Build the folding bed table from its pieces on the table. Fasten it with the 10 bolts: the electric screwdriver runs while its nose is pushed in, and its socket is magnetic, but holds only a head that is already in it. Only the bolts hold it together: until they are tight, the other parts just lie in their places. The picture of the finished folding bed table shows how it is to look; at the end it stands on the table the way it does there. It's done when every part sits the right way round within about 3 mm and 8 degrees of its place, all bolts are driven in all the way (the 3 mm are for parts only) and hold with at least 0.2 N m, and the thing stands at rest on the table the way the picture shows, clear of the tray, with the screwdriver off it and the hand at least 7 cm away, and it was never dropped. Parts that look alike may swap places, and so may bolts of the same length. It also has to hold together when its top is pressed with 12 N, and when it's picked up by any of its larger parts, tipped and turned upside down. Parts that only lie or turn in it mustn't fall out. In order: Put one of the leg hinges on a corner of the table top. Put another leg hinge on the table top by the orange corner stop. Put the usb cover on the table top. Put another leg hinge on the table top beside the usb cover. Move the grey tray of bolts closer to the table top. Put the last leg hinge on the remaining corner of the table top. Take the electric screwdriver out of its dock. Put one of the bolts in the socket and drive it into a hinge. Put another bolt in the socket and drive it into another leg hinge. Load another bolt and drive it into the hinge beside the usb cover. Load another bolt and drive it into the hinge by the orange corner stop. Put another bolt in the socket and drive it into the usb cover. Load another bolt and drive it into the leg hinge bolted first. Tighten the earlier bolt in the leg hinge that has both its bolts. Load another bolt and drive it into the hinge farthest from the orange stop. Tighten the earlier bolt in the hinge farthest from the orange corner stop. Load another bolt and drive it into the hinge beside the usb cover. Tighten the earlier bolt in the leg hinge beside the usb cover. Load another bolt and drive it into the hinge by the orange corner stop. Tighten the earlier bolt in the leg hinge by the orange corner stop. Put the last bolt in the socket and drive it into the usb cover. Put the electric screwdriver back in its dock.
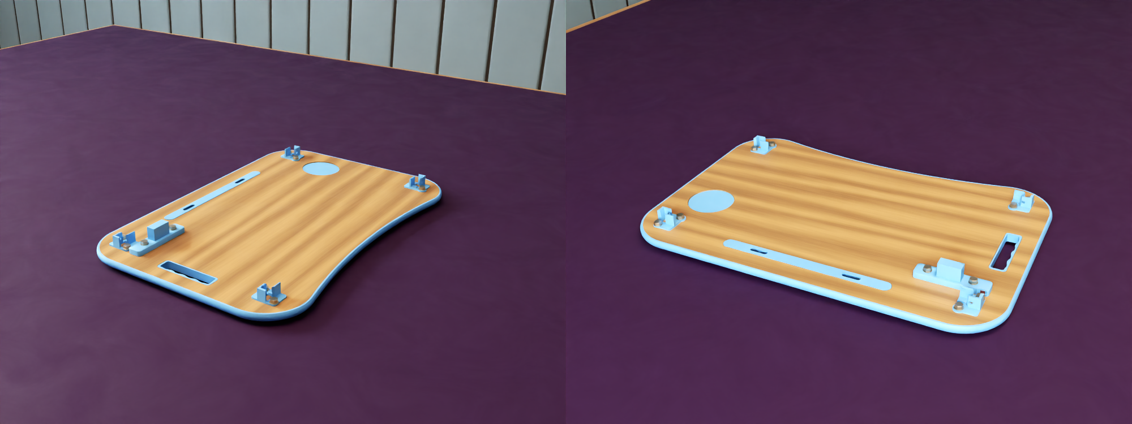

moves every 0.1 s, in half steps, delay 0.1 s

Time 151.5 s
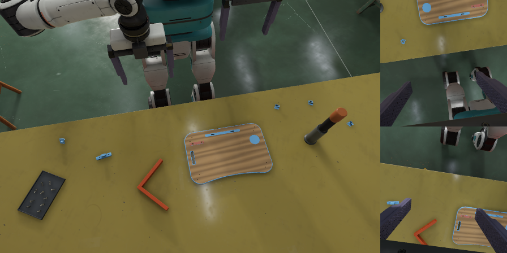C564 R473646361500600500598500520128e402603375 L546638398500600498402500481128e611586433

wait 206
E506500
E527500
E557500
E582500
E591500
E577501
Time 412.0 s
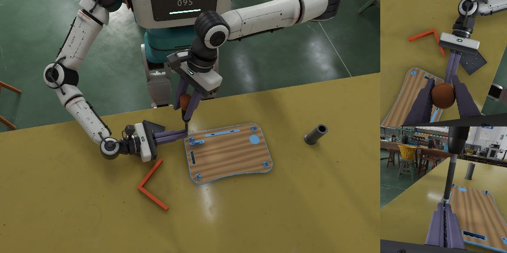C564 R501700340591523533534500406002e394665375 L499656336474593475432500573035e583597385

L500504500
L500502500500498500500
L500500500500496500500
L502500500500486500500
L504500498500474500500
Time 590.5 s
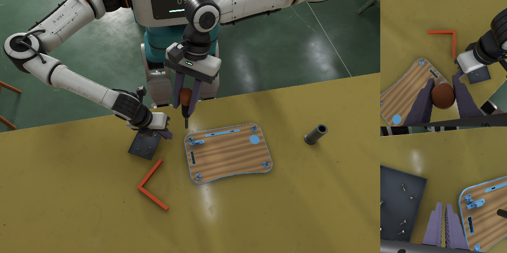C564 R483705340532594507594468488007e394623364 L500649336484593467410500543035e579587388

R443502530477448533500e508468496
R453510522483458529500 Le498500498
R465518517489470522500e514490493 L500500500
R480526511495482514500
R494526506498492506500
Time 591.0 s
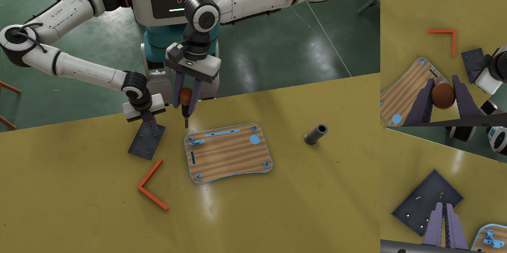C564 R469707347505600495594497533007e395618363 L500650336484593467410500543035e579586388

R498526504
R500514498
R500506500
hold
hold
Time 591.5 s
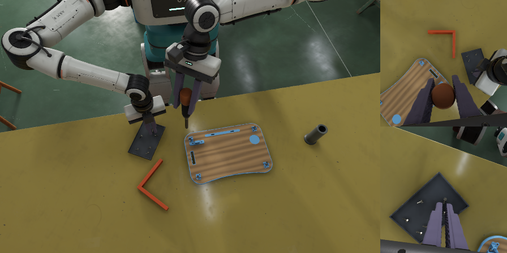C564 R468712347503600494593500536007e396619362 L500649336484593467410500543035e579586388

R500500500
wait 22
R500504500
R500514500
R500518500
R500514500
R500508502
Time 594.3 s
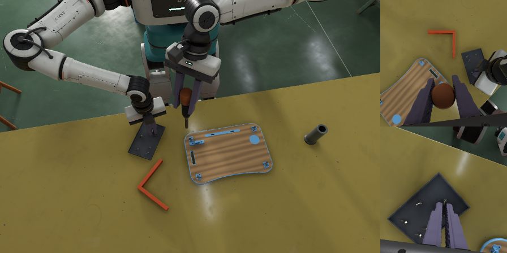C564 R468714347503600494593500536007e397620362 L500649336484593467410500543035e579586388

R500506500
R500504500
hold
R500500500500500500493
hold
hold
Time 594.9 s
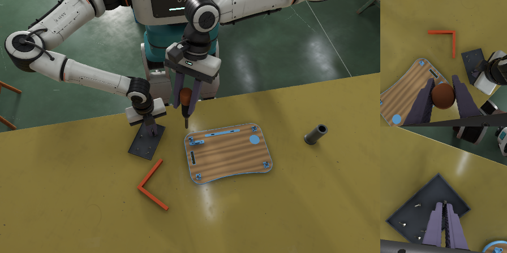C564 R468715347503600494593500536007e397621362 L500649336484593467410500543035e579586388

hold
hold
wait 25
R500498500
R500494500
R500488500
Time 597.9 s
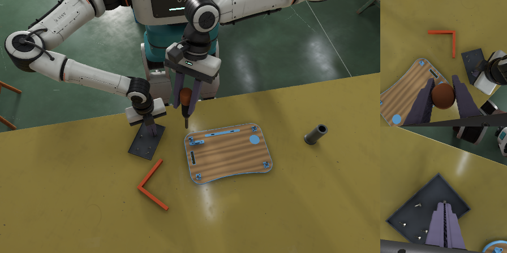C564 R468715347503600494593500536002e397621362 L500649336484593467410500543035e579586388

R504480500502506494500
R510476498506514488500
R516480495513526478500
R524484493519538469500
R530488491525546463500
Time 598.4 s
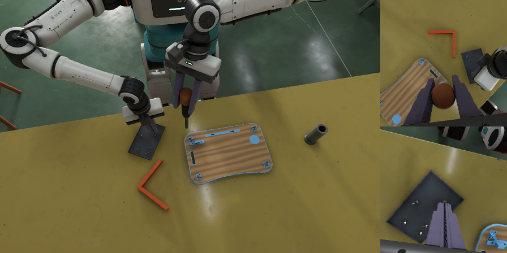C564 R471710346514599500597486522002e393620364 L500649336484593467410500543035e579586388

R532490489532550459500
R532492489536552459500
R534492489540550462500
R534490489545546464500
R532488489549544466500
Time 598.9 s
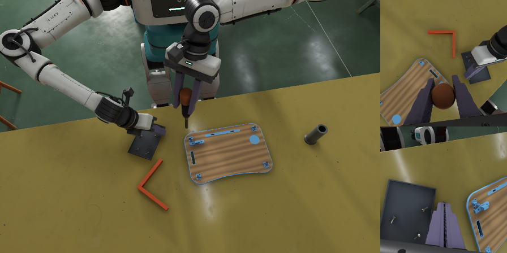C564 R479707343552584516583455467002e384628371 L500649336484593467410500543035e579586388

R530486489553542468500
R531486487557538468500
R533486487559532470500e518542493
R530484489561530472500
R530482489561524474500
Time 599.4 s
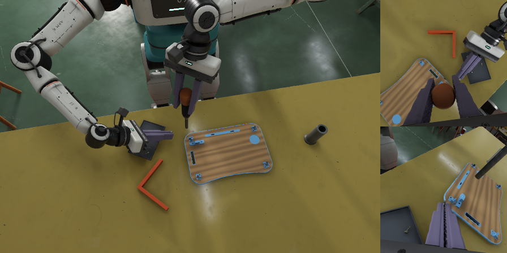C564 R487704339580553529550468420002e385640372 L500649336484593467410500543035e579586388

R530484491559520476500
R534488497547514482500
R536490503533508487500
R534492507518504493500
R532496511
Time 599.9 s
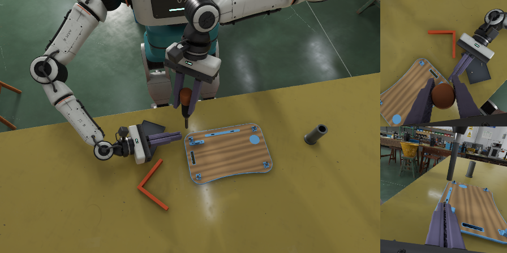C564 R496701338591524534535499406002e393651369 L500649336484593466410500543035e579586388

R524498509
R514498507
R506498502
R502500500
hold
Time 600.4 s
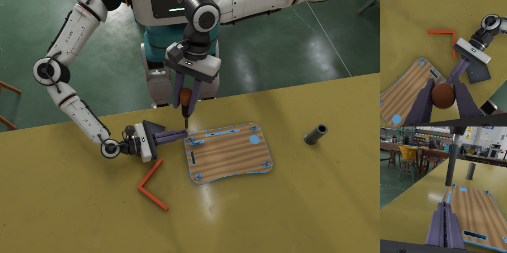C564 R501700340591523534535500406002e395652369 L500649336484593467410500543035e579586388

hold
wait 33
L498504502500508500500
L496514502500524500500
L496522502500536500500
L496524504500540500500
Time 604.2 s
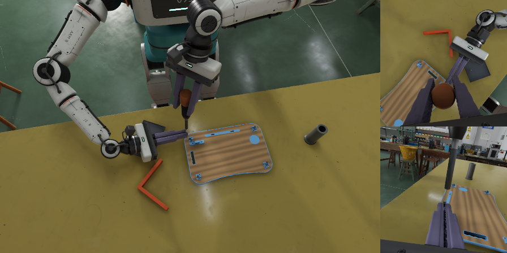C564 R501700340591523534535500406002e395652369 L499652336480593469415500553035e580588387

L496520504500536500500
L496516504500528500500
L498512502500518500500
R500498500 L500508502
L500504502
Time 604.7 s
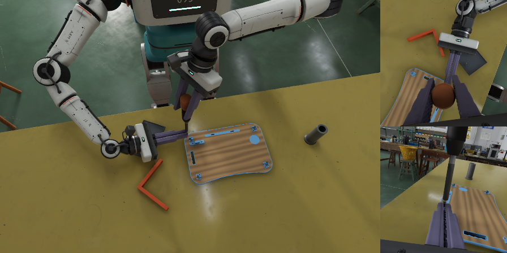C564 R501700340591523534535500406002e395652369 L498657337473593475432500573035e584595385

L500502500
L500502500
L502502500500498500500
L502502500500488500500
R500498500 L504500498500476500500e490480504
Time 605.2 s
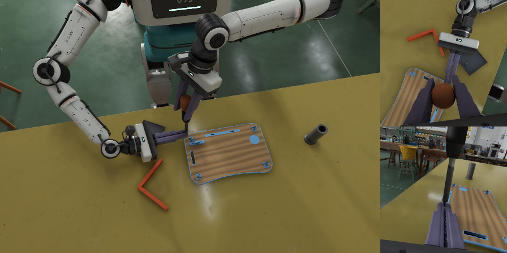C564 R501701340591523534535500406002e395652369 L499658337473593474431500572035e584596385

L504500498500468498500
L504500498500464500500
L504502498500462500500
L504500498502462500500
L504500498500464500500
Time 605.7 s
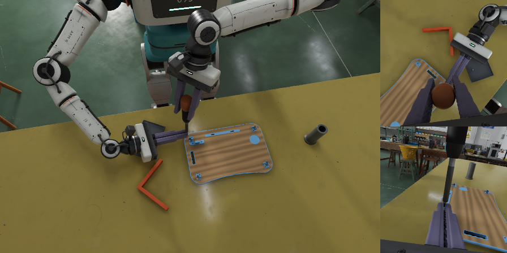C564 R501701340591523534535500406002e395652369 L500658336483593467411500547035e581590386

L506500498500464500500
L506500498500462500500
L506500500500462500500
L504498500500464500500
L506498500500464500500e470482501
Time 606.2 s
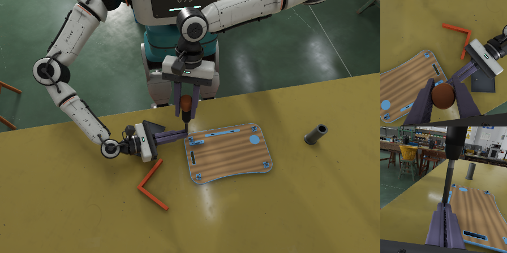C564 R501700340591523534535500406002e395652369 L502658336495593463401500513035e575586386

L506498500500462500500
L506500502500462500500
L504500502500464500500
L504498500502464500500
L504498502502462500500
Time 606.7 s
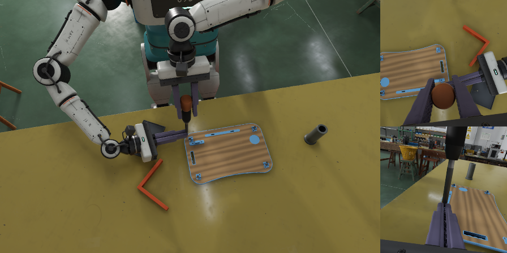C564 R501700340591523534535500406002e395652369 L503658336508593464403500478035e567583386

L506498502500462500500
hold
L500498500500508500500
L496498500500526500500e516498503
L496500500500532500500
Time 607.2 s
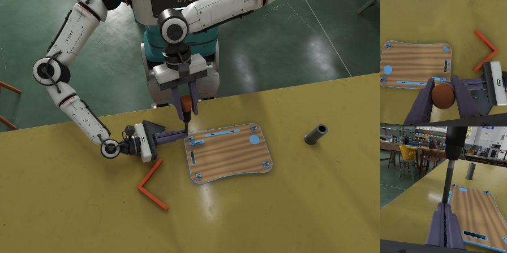C564 R501700340591523534535500406001e395652369 L504658336513593466407500464035e563582386

L494500500502532500500
L496500500502532500500
L496500500500526500500
hold
hold
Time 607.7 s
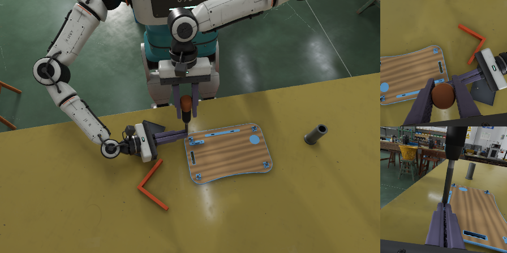C564 R501700340591523534535500406002e395652369 L503658336504593463401500490035e569583386

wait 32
R500498500500500500514
R500500500500500500508
hold
hold
hold
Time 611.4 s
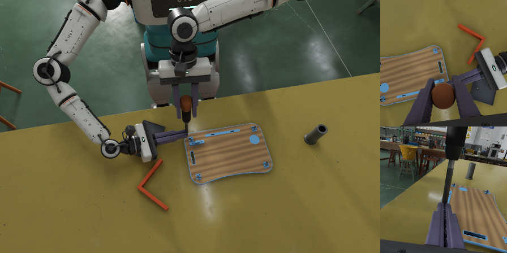C564 R501700340591523534535500406003e395652369 L503658336504593463401500490035e569583386

hold
hold
L500494500
R500502500 L500492500
R504504496500500502500 L500486500500502500500
R508508488498500506500 L502480500
